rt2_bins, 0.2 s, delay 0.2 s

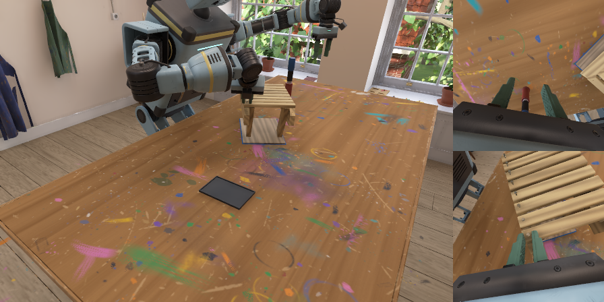R 446 -129 190, -31 54 -78, 87 50 0, 14. L 521 399 281, 0 -1 -100, -49 -87 0, 52. Base. Camera 974 -1011 563, -50 71 -50, 81 58 2

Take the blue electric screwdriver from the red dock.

0 128 128 130 128 128 128 206 128 128 128 128 128 128 135 128 128 128
